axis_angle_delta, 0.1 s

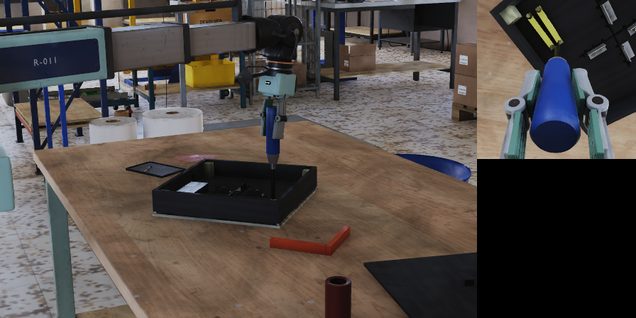R 770 219 194, -14 -3 -99, -25 97 1, 31. Base. Camera 16 -1396 583, 37 90 -25, 92 -39 -2

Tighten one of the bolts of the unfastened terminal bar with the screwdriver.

position: 0.0 -0.2 0.1; rotation: -0.96 -0.29 0.04 0.2; gripper: 2.2
